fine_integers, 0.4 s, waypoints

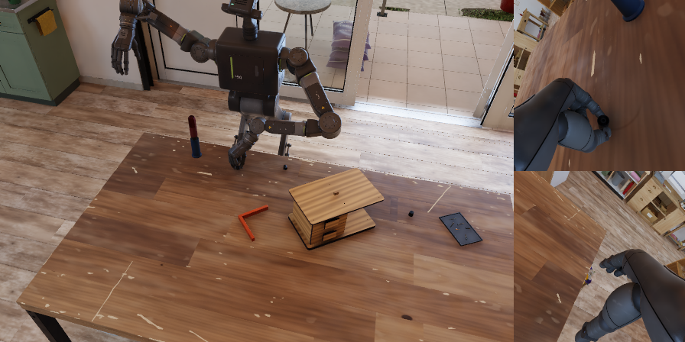R 367 -388 1246, 0 0 -100, 100 0 0, 96, tips 15 -12 123, 21 106 124, 4 106 125, -13 107 122, -28 104 102. L 355 30 783, 16 10 -98, -50 87 0, 4, tips 15 -34 124, 16 -62 125, 7 -44 66, -10 -41 59, -22 -41 53. Base. Camera 1674 486 2065, -70 -20 -69, -26 97 -1
36717,-38808,124603,-22213,-22203,-61,9600,1494,-1199,12308,2112,10566,12424,394,10619,12530,-1255,10669,12162,-2816,10436,10223,35541,2956,78315,-7576,28557,801,407,1523,-3383,12433,1569,-6169,12548,688,-4412,6618,-1033,-4143,5910,-2163,-4084,5349,0,0,0

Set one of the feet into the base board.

36734,-38805,124578,-22213,-22204,-62,9600,1493,-1193,12310,2112,10562,12425,393,10616,12531,-1256,10666,12164,-2816,10434,10224,35387,2858,78350,-6808,25677,1832,0,1594,-4023,12260,1635,-5606,12425,681,-4409,6604,-1054,-4162,5896,-2119,-4082,5335,-9,-2,-1
